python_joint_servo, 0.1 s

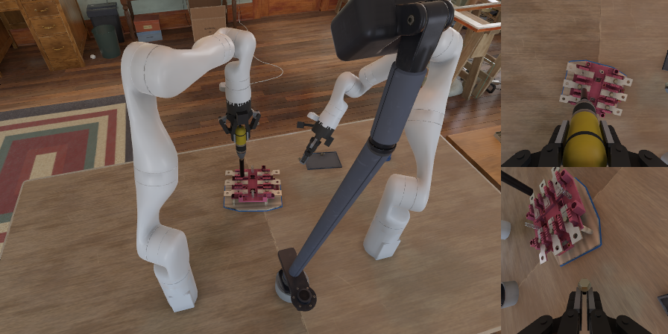R joints -32 46 -41 105 -9 53 53, 419 -196 120, -26 57 -78, 67 -47 -57, 5. L joints 33 19 -7 85 2 75 -40, 407 56 301, 1 -1 -100, 0 -100 1, 35. Camera -408 223 989, 68 -17 -71, -25 -97 -1
right.servo_j([-0.555, 0.808, -0.713, 1.836, -0.165, 0.922, 0.922])
right.gripper.move(0.005)
left.servo_j([0.580, 0.329, -0.120, 1.487, 0.041, 1.317, -0.705])
left.gripper.move(0.035)

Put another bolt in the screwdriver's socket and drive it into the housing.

right.servo_j([-0.658, 0.862, -0.849, 1.882, -0.129, 0.881, 1.115])
right.gripper.move(0.000)
left.servo_j([0.661, 0.354, -0.138, 1.348, 0.049, 1.436, -0.797])
left.gripper.move(0.000)
